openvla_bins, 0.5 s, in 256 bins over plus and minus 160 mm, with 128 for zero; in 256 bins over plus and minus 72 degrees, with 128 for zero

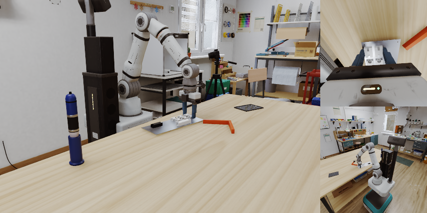R 149 42 1273, 0 96 26, 64 20 -74, 52. Base. Camera 1147, 0 -97 -25

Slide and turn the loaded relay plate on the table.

133 130 122 128 128 128 97 128 128 128
